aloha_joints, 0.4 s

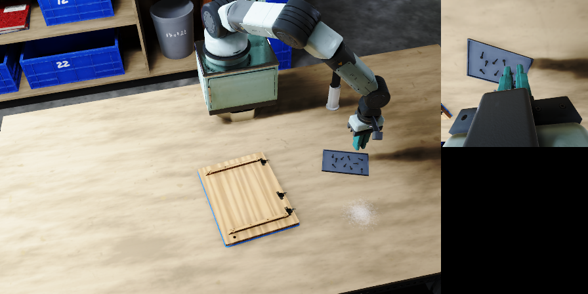R joints -19 64 37 93 -49 44 -106, 364 324 64, -5 -4 -100, -10 99 -3, 11. Camera 1352 -247 1173, -70 9 -71, 18 98 -6
[-0.340, 1.119, 0.639, 1.621, -0.862, 0.776, -1.857, 0.11]

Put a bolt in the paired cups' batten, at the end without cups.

[-0.329, 1.181, 0.705, 1.601, -0.958, 0.809, -2.207, 0.11]
